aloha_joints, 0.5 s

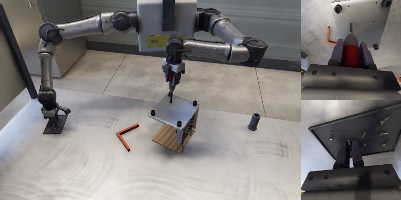R joints 36 87 -84 88 83 -44 101, 290 -646 16, -1 -7 -100, 99 -11 0, 10. L joints 90 18 -84 117 92 -95 47, 385 -3 327, 0 -1 -100, 79 61 0, 34. Torso joints 371. Base. Camera 1281 -154 960, -77 4 -64, 6 100 -1
[1.562, 0.318, -1.470, 2.048, 1.599, -1.656, 0.816, 0.36, 0.632, 1.517, -1.465, 1.530, 1.453, -0.760, 1.769, 0.11, 0.371, 0.000, 0.000, 0.000]

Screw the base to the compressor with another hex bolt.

[1.556, 0.319, -1.475, 2.050, 1.589, -1.651, 0.817, 0.00, 0.631, 1.516, -1.466, 1.531, 1.449, -0.757, 1.773, 0.00, 0.371, 0.000, 0.000, 0.000]
